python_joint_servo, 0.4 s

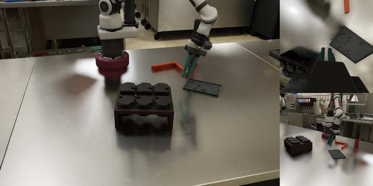R joints -46 47 87 -35 69 -132, 328 261 66, 4 -31 -95, 19 94 -29, 10. Camera 1201 -133 531, -84 19 -51, 22 98 1
arm.servo_j([-0.810, 0.826, 1.519, -0.611, 1.199, -2.299])
arm.gripper.move(0.010)

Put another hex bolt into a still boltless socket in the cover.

arm.servo_j([-0.784, 0.820, 1.574, -0.265, 0.981, -2.721])
